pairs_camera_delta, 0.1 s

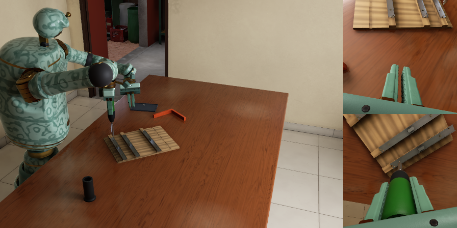R -283 -18 1705, 0 89 45, 10 45 -89, 34. L -218 -49 1998, 13 94 -33, -99 10 -11, 7. Base. Camera 937, 1 -89 -45

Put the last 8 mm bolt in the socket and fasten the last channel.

R: position x=+1 y=-1 z=+0 rotation rx=+0.0 ry=+0.1 rz=-0.1 grip=-34 | L: position x=+13 y=-16 z=+39 rotation rx=+12.2 ry=-0.3 rz=+1.9 grip=+2 | base forward=+0 left=+0 turn_left=+0.0
